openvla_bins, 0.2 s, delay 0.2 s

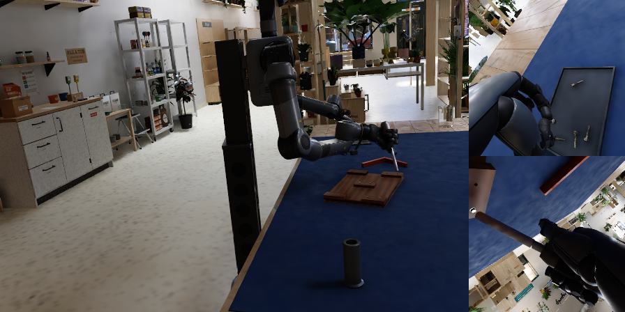R 650 -65 1627, 81 6 -59, 58 9 81, 0, tips 66 96 78, 23 32 77, 6 28 66, -12 25 63. L 607 -100 2270, 4 97 24, -75 18 -63, 0, tips 17 -41 107, 24 -52 109, 6 -44 68, -13 -42 61. Base. Camera 576, -11 -96 -25

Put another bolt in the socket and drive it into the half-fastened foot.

128 125 127 128 128 128 0 128 128 128 128 128 128 128 128 128 128 128 128 128 128 124 124 129 128 1 128 128 128 128 128 128 128 128 128 128 128 128 128 128 128
